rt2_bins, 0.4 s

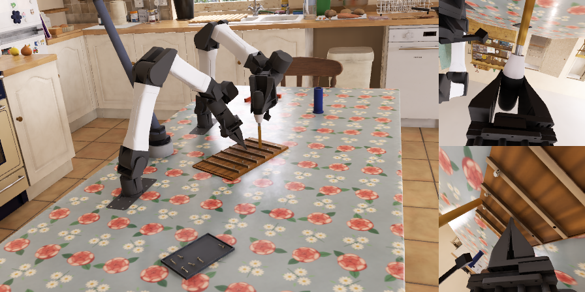R 316 41 791, 46 20 -86, -78 -37 -50, 0. L 377 12 936, -11 -98 -16, 99 -11 0, 36. Camera 767 -1321 1389, -34 86 -38, 94 34 -7

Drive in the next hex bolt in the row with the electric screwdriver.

0 128 128 128 128 128 128 255 128 125 121 128 128 128 141
